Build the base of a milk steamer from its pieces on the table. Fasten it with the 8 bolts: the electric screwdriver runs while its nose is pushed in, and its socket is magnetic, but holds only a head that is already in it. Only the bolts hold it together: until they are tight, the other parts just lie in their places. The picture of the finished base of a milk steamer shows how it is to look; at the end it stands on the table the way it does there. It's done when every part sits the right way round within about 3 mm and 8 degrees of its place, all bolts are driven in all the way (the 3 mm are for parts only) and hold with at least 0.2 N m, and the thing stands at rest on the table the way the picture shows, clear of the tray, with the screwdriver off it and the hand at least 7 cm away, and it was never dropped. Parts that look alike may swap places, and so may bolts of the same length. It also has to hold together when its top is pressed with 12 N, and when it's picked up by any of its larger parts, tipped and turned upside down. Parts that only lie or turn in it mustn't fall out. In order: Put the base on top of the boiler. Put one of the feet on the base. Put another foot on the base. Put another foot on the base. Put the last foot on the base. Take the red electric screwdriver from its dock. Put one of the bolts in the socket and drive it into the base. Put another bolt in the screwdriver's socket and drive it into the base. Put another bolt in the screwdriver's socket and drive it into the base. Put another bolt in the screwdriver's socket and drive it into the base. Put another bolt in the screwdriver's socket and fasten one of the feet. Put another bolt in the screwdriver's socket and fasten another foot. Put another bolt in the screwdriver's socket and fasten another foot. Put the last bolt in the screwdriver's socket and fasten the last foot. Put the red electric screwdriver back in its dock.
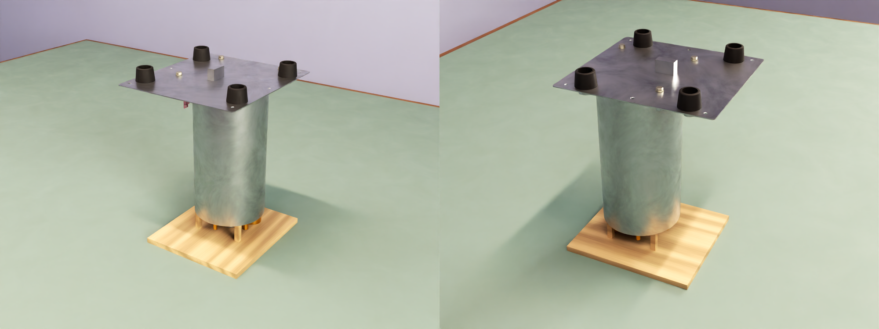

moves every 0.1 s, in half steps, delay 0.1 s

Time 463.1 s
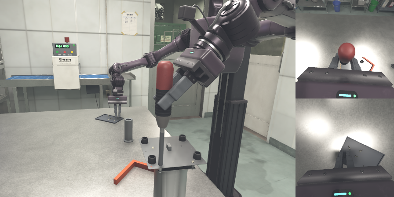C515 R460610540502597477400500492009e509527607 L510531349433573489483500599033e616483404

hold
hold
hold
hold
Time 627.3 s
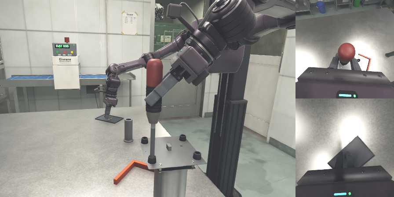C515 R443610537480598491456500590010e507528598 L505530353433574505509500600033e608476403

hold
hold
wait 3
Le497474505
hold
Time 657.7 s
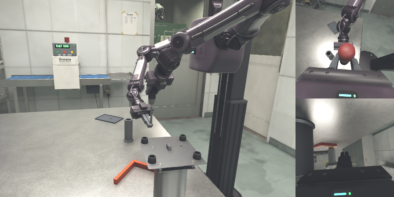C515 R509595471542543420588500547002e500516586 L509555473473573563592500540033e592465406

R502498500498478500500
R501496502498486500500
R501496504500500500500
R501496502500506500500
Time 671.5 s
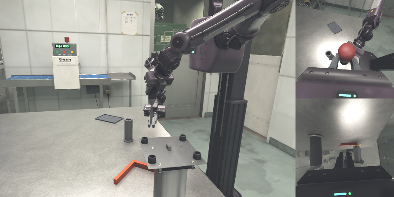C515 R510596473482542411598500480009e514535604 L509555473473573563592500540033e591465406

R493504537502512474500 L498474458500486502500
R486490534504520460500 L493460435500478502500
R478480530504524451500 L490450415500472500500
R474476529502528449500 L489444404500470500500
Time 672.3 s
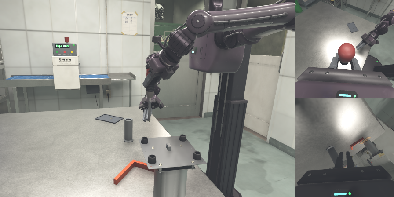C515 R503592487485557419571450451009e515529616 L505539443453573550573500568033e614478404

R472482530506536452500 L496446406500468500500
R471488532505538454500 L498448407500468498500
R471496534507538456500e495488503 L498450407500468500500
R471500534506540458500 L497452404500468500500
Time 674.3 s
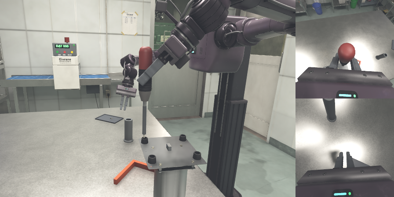C515 R470591520485592463402483498009e511525614 L500525376432573507510499600033e616480404

R473500533505556481500
R474500531504556483500
R474500531504558484500e484488480
R474504529506558485500e480478481
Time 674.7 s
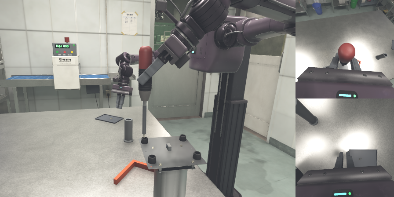C515 R463591526485595473408497540009e510526610 L500524376432573507510500600033e616480404

R474506529505558487500e478472482
R478512530505558489500
R478516530504558491500e488488481
R479518526502558490500e487486478
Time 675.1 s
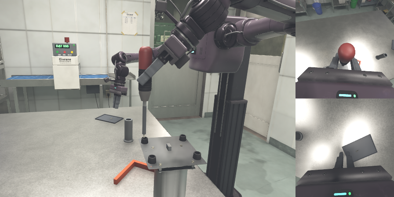C515 R458593532485597483434503575009e506521607 L500525376432573507510500600033e616480404

R479516526504560493500
R482518524504560493500
R482518524503558495500
R479518526503558497500
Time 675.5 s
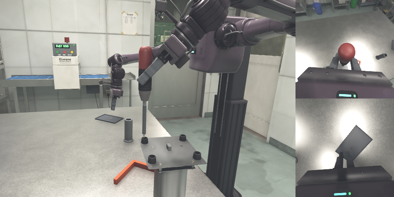C515 R453597537486599493474503597009e504520603 L500524376432573507510500600033e616480404

R481518526505558497500
R484522525505552497500
R487528519502542499500
R495532513500528500500
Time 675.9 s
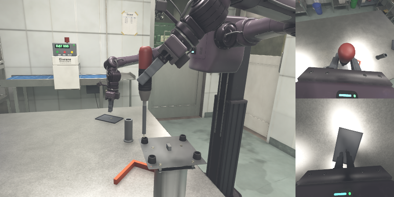C515 R448602542488599502517500599009e504522597 L500524376432573507510500600033e616480404

R498534510
R501526504500504500500
R501514502
R501506502
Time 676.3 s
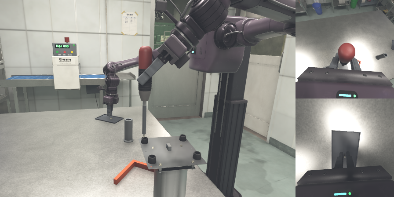C515 R447609544489599504530500595009e504524594 L500524376432573507510500600033e616480404

hold
hold
R501498502
hold
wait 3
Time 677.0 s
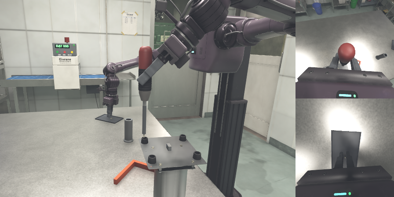C515 R447610544489599504530500595009e505524594 L500524376432573507510500600033e616480404

hold
hold
hold
hold
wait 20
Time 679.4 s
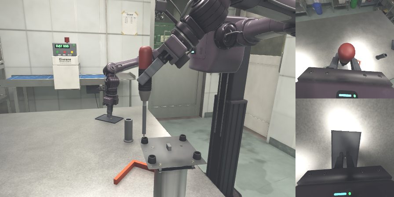C515 R447610544489599504530500595009e505524594 L500524376432573507510500600033e616480404

hold
hold
hold
hold
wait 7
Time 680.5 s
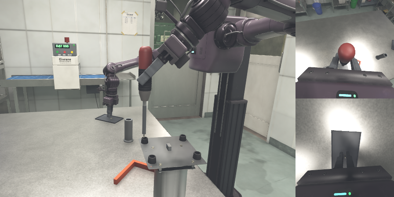C515 R447610544489599504530500595009e505524594 L500524376432573507510500600033e616480404

hold
hold
hold
hold
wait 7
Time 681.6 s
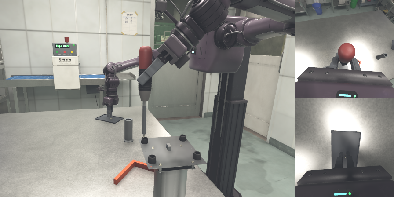C515 R447610544489599504530500595009e505524594 L500524376432573507510500600033e616480404

hold
hold
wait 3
L507496506
hold
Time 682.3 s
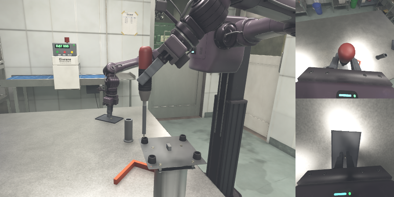C515 R447610544489599504530500595009e505524594 L500524376432573507510500600033e616480404

L507498504
L507500504
L507504504
L505506503
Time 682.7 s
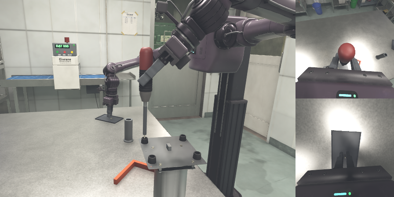C515 R447610544489599504530500595009e505524594 L500525376432573507510500600033e616482404

L505506503
L505504503
L505502505
L505502505
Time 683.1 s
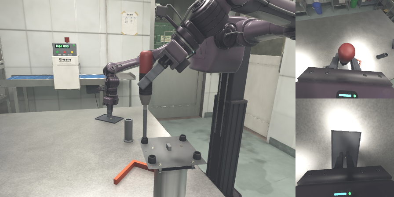C515 R447610544489599504530500595009e505524594 L500527376432573507510500600033e616483403

hold
L505500503
hold
L507498504
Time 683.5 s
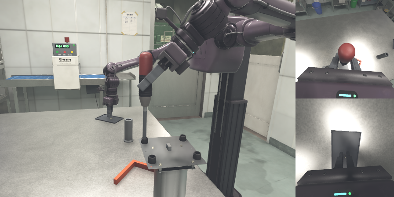C515 R447610544489599504530500595009e505524594 L500528376432573507510500600033e616483403

L507498506
L505498505
L505498503
hold
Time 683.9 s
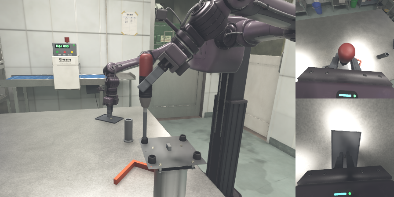C515 R447610544489599504530500595009e505524594 L500529376432573507510500600033e616484403

hold
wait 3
Le500476502
hold
hold
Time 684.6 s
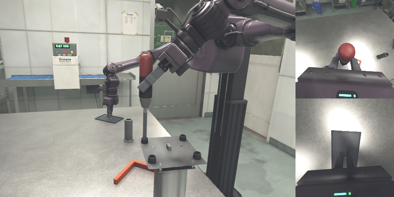C515 R447610544489599504530500595009e505524594 L500529376432573507510499600033e616483404

hold
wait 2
L505498505
L505500505
L505502505
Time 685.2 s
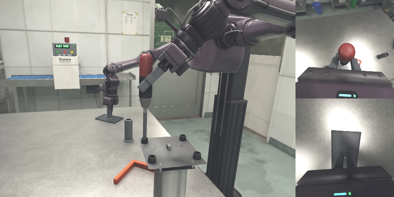C515 R447610544489599504530500595009e505524594 L500529376432573507510500600033e616482404

L505506503
L505508503
hold
hold
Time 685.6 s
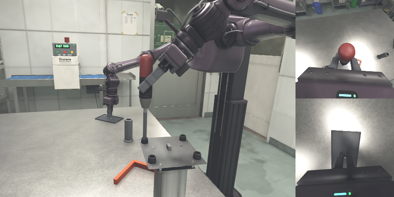C515 R447610544489599504530500595009e505524594 L501529376432573507510500600033e616482404

hold
hold
L505506503
hold
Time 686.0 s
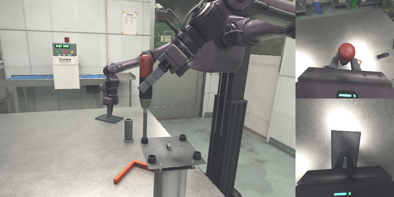C515 R447610544489599504530500595009e505524593 L501529376432573507510500600033e616482404

hold
hold
hold
hold
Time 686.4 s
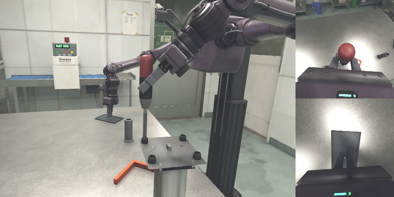C515 R447610544489599504530500595009e505524593 L501530376432573507510500600033e616483404

hold
L505506503
hold
hold
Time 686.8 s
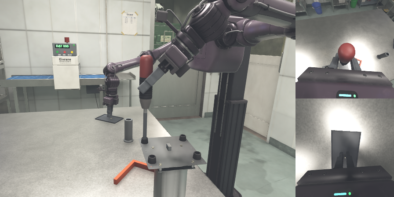C515 R447610544489599504530500595009e505524593 L501530376432573507510500600033e616483404

L503506505
hold
L505506503
L505506503
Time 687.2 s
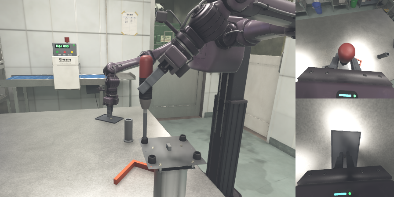C515 R447610544489599504530500595009e505524593 L500530376432573507510500600033e616482404

hold
hold
hold
hold
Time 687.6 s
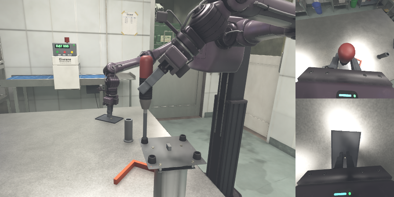C515 R447610544489599504530500595009e505524593 L501530376432573507510500600033e616483404

hold
hold
L505506503
hold
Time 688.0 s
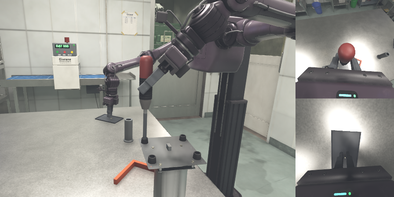C515 R447610544489599504530500595009e505524593 L501530376432573507510500600033e616483404

hold
hold
L505506505
hold
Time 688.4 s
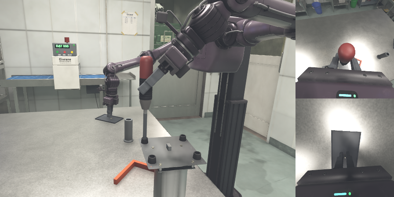C515 R447610544489599504530500595009e505524593 L501530376432573507510500600033e616483403

hold
hold
hold
hold
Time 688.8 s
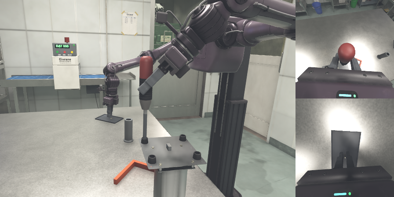C515 R447610544489599504530500595009e505524593 L501530376432573507510500600033e616484403

hold
hold
hold
hold
Le500486502
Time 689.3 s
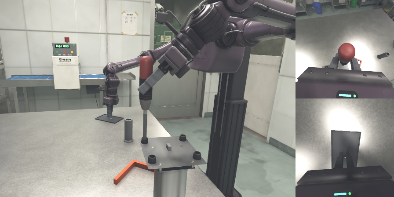C515 R447610544489599504530500595009e505524593 L501530376432573507510500600033e616484403

hold
hold
hold
L505506503
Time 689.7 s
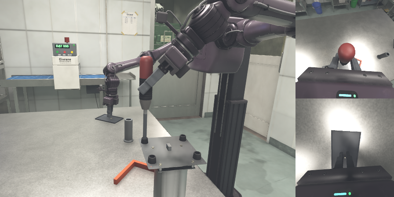C515 R447610544489599504530500595009e504525594 L501530376432573507510500600033e617482404

hold
hold
hold
hold
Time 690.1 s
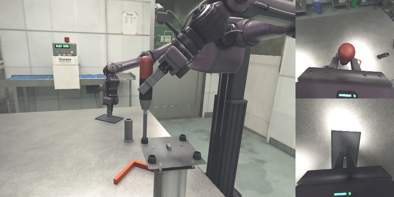C515 R447610544489599504530500595009e504525594 L501530376432573507510500600033e617482404

hold
hold
hold
hold
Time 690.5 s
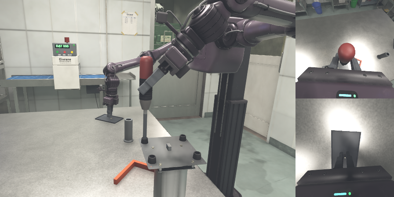C515 R447610544489599504530500595009e504525594 L501530376432573507510500600033e617482404

hold
hold
hold
hold
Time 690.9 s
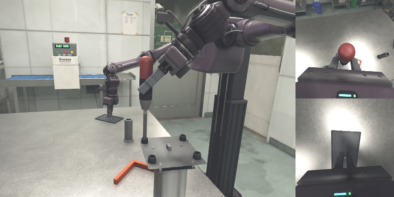C515 R447610544489599504530500595009e504525594 L501530376432573507510500600033e617482404

hold
hold
hold
hold
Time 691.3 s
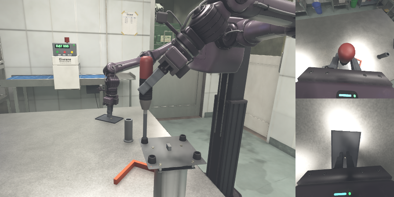C515 R447610544489599504530500595009e504525594 L501530376432573507510500600033e617482404

hold
hold
hold
L505508505
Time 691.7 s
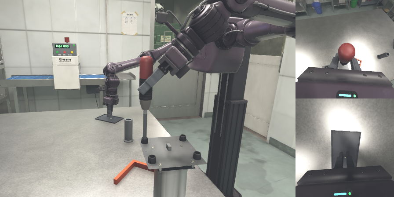C515 R447610544489599504530500595009e504525594 L501530376432573507509500600033e617482404

hold
L505506505
hold
hold
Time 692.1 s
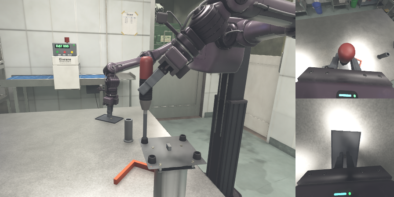C515 R447610544489599504530500595009e504525594 L501531376432573507509500600033e617482404

hold
hold
hold
hold
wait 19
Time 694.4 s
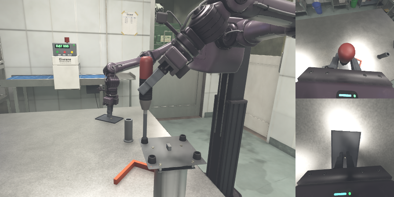C515 R447610544489599504530500595009e504525594 L501530376432573507510500600033e617482404

hold
hold
hold
hold
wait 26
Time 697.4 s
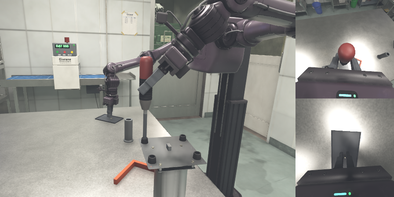C515 R447610544489599504530500595009e504525594 L501530376432573507510500600033e617482404

hold
hold
hold
hold
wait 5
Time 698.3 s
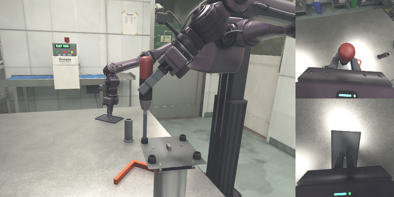C515 R447610544489599504530500595009e504525594 L501530376432573507510500600033e617482404

hold
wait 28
R502504500500500502500 L505504503
R502508500 L505500503
R501510502 L505498503
